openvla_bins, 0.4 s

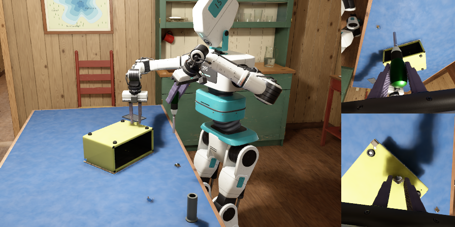R -187 40 1876, -1 91 41, 100 2 -2, 30. L 10 -63 1522, -40 66 64, -71 22 -67, 38. Base. Camera 829, 1 -95 -33

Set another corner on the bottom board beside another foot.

105 104 123 96 124 120 51 128 128 128 128 128 128 1 128 128 128
